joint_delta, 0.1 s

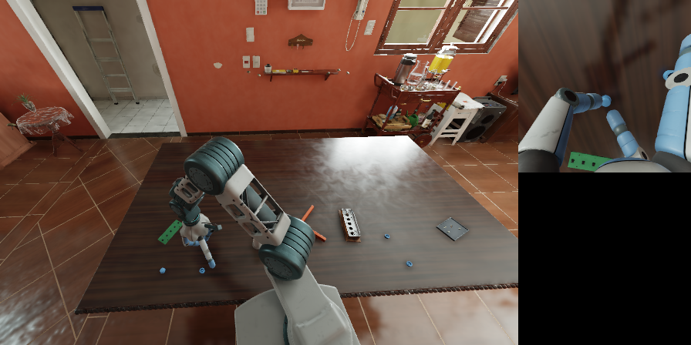R joints -14 -37 36 115 0 29 -61, 441 316 38, 0 0 -100, -38 93 0, 16, tips 0 -17 157, 124 0 138, 0 18 157, -124 0 138. Torso joints 591. Base. Head -11 44. Camera 21 148 807, 70 -13 -70, -19 -98 0

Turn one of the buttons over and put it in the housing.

R498498518501503475503501t500500500i500500499m500500500r500500500
